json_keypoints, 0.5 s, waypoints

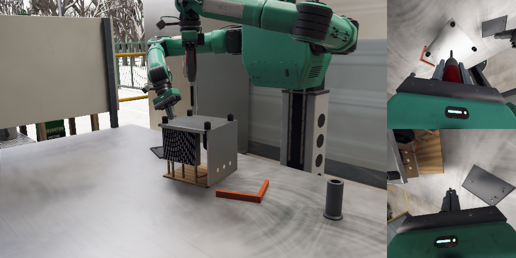R 506 -204 140, 7 51 -86, 29 -83 -47, 2. L 595 11 357, 0 0 -100, -70 -72 0, 34. Camera 1343 864 438, -64 -73 -24, -75 67 -3
{"right": {"points": [497.2, -265.2, 243.1, 502.5, -195.1, 145.2, 508.7, -213.1, 135.1]}, "left": {"points": [595.0, 10.6, 476.9, 576.2, -8.5, 356.8, 613.9, 30.5, 356.9]}}

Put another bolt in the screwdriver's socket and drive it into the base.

{"right": {"points": [494.7, -271.6, 275.5, 500.8, -186.7, 190.3, 515.9, -197.6, 182.9]}, "left": {"points": [560.2, -65.0, 487.9, 544.9, -80.5, 367.8, 575.5, -48.9, 367.9]}}
